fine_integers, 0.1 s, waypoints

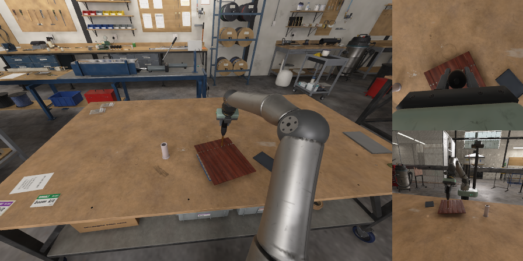R 719 -90 973, 42 -6 -91, -11 -99 1, 33. Base. Camera 20 142 1456, 80 -7 -60, -9 -100 0
71863,-8953,97313,30308,-1722,6708,3344,0,0,0

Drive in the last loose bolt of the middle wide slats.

71827,-8911,97077,30322,-1720,6702,127,1,80,-1
